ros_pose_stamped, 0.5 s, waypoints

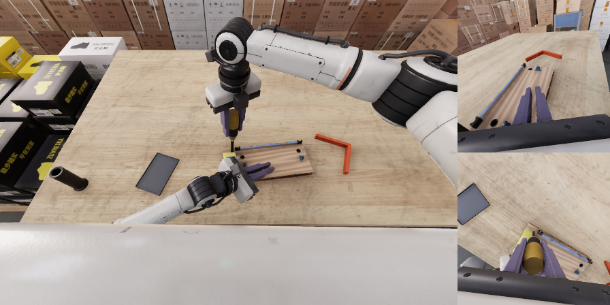R 489 -6 162, 0 0 -100, 50 -87 0, 34. L 409 -129 54, 47 -77 -43, -85 -53 0, 10. Base. Camera 138 1 599, 52 1 -86, 1 -100 0
right_pose: {position: {x: 0.4889, y: -0.0062, z: 0.1621}, orientation: {x: 0.966, y: 0.258, z: 0.002, w: 0.001}}
right_gripper: {position: 0.0340}
left_pose: {position: {x: 0.4092, y: -0.1289, z: 0.0544}, orientation: {x: 0.740, y: -0.412, z: 0.465, w: 0.259}}
left_gripper: {position: 0.0098}
base: {forward: 0.0000, left: 0.0000, turn_left: 0.000}

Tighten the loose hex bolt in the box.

right_pose: {position: {x: 0.4890, y: -0.0061, z: 0.1617}, orientation: {x: 0.966, y: 0.258, z: 0.002, w: 0.000}}
right_gripper: {position: 0.0243}
left_pose: {position: {x: 0.4093, y: -0.1286, z: 0.0544}, orientation: {x: 0.740, y: -0.412, z: 0.465, w: 0.259}}
left_gripper: {position: 0.0099}
base: {forward: 0.0000, left: -0.0001, turn_left: -0.001}
